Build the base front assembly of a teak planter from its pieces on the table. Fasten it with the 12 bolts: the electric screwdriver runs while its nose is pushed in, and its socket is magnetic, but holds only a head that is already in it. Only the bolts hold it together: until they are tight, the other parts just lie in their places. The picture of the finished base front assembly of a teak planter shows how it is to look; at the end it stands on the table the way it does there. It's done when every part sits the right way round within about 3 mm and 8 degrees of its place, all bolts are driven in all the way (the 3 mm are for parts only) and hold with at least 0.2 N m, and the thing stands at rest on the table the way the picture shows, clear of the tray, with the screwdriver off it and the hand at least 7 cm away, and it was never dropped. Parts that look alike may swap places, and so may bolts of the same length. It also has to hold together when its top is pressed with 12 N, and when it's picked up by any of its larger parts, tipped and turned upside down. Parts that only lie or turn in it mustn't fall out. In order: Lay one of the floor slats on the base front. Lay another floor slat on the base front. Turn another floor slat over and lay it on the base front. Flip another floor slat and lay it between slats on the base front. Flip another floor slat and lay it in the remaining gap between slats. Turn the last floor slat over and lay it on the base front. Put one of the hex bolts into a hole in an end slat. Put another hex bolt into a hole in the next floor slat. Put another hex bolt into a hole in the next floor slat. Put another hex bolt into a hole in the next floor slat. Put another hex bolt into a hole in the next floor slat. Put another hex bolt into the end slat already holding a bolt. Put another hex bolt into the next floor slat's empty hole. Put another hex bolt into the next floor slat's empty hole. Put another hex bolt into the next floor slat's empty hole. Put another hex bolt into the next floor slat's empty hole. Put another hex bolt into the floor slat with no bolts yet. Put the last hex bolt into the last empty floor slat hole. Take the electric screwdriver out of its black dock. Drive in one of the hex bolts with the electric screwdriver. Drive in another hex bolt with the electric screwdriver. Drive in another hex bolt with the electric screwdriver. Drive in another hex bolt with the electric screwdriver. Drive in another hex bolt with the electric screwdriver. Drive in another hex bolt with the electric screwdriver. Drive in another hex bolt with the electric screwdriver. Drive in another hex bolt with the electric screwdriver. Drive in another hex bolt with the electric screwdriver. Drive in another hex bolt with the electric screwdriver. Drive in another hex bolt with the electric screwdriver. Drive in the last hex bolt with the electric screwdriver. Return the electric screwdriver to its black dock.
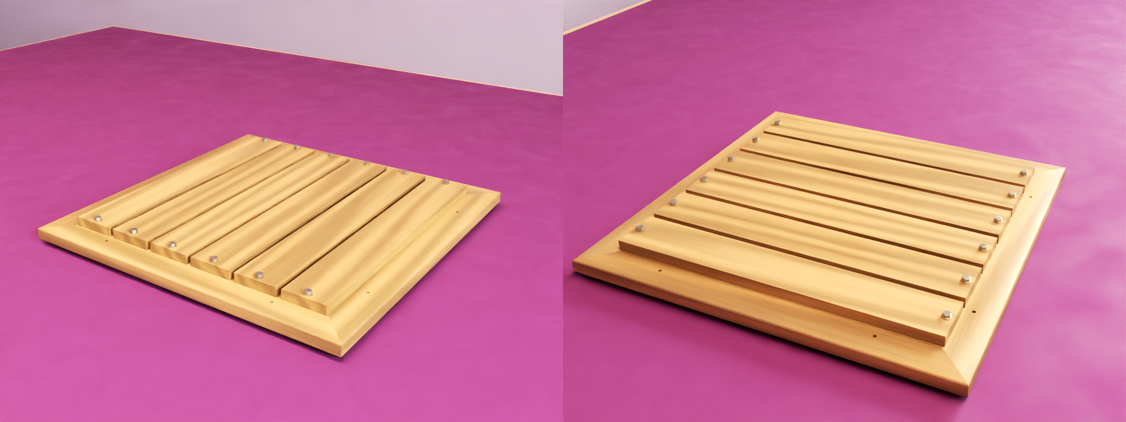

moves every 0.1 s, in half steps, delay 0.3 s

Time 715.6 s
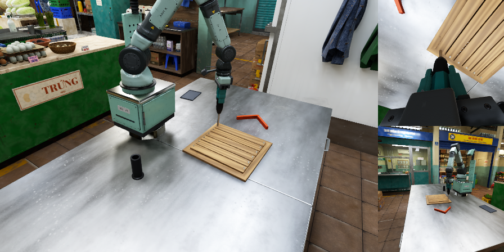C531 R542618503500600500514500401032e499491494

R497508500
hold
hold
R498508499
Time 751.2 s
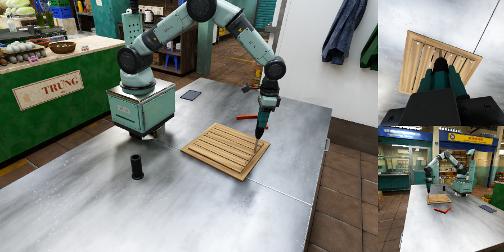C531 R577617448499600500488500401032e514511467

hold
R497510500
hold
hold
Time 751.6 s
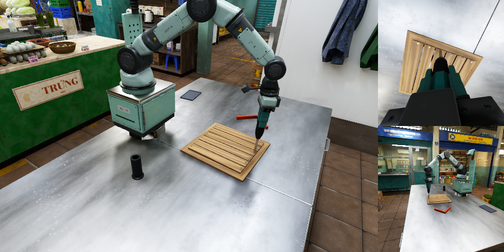C531 R577617448499600500488499401032e514511467

R499512502
hold
hold
R497510500
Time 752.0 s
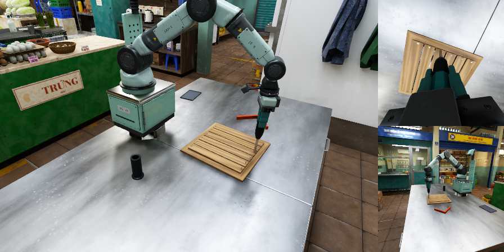C531 R577617448499600500488500401032e514511467

hold
hold
R499510502
hold
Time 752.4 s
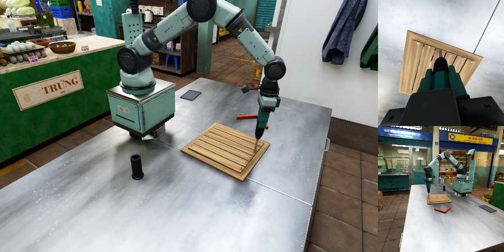C531 R577617448499600500488500401032e514511467

R499512502
hold
R497510500
hold
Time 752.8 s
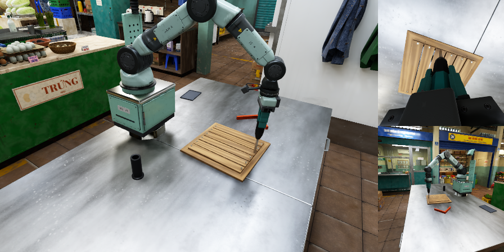C531 R577617448499600500488500401032e514511467

hold
R499510502
hold
hold
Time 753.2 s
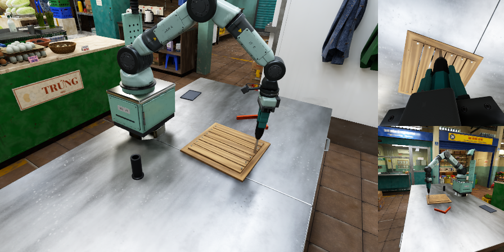C531 R577617448499600500488500401032e514511467

R497512500
hold
hold
R499510502
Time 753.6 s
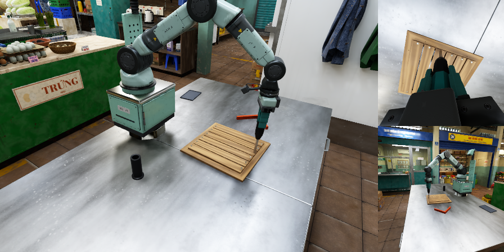C531 R577617448499600500488499401032e514512467

hold
hold
hold
R497510500
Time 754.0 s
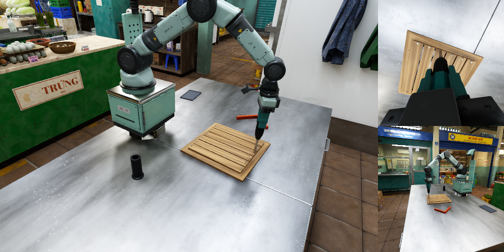C531 R577617448499600500488500401032e514512467

hold
hold
R499512502
hold
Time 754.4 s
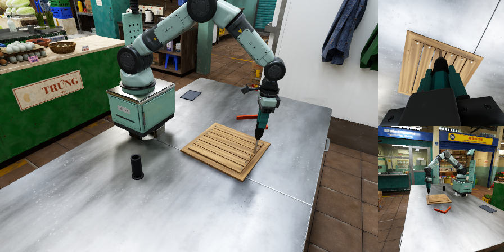C531 R577618448499600500488500401032e514512467

R499510502
hold
hold
R497510500
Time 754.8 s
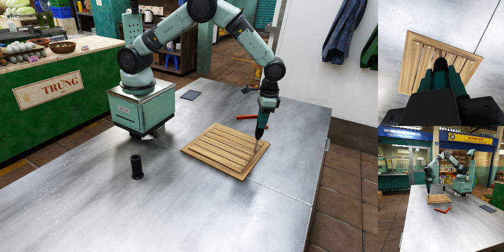C531 R577618448499600500488500401032e514512467

hold
hold
R499510502
hold
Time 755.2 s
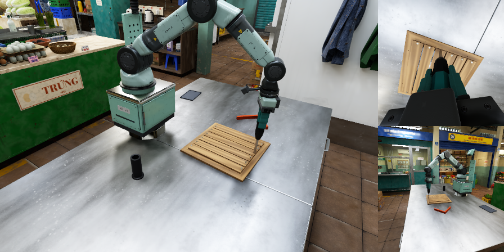C531 R577618448499600500488500401032e514512467

hold
R497512500
hold
hold
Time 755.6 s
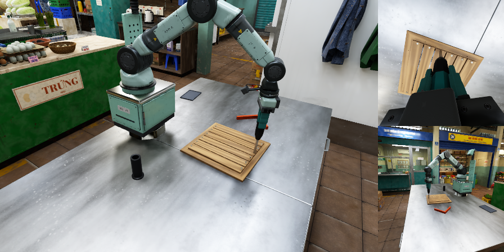C531 R577618448499600500488499401032e514512467

R499510502
hold
hold
hold
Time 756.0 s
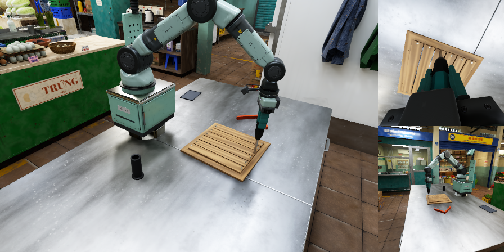C531 R577618448499600500489500401032e514512467

hold
hold
hold
hold
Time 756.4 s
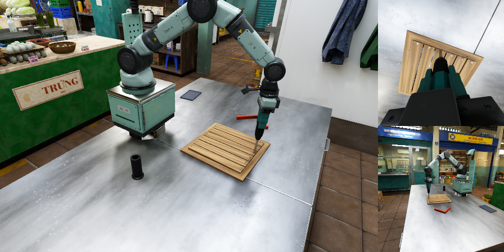C531 R577618448499600500488499401032e514512467

hold
hold
hold
R493506503500500497500
R483498507496500488500
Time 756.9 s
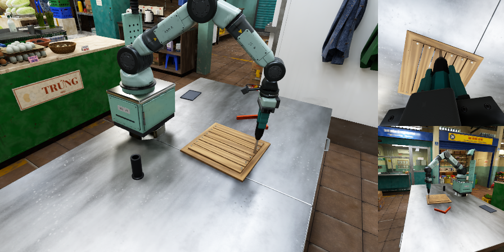C531 R577618448499600500488499401032e514512467

R470494511493500478500
R464500513491500471500
R461506514489500470500
R461508514489500470500
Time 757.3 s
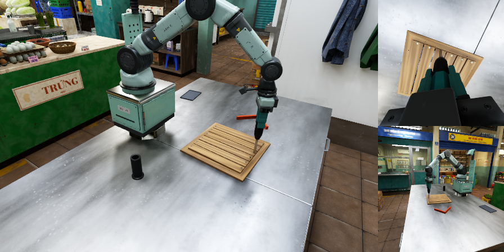C531 R575617449504600498488498401032e512509468

R467506511492500477500
R484500506497500490500
R496484502
R500462500502500504500
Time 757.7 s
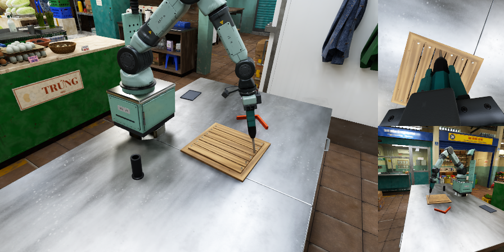C531 R567618452527596490487493401032e503498473

R505450493503500507500
R507454483505500513500
R512462469506500519500
R517476463508500523500
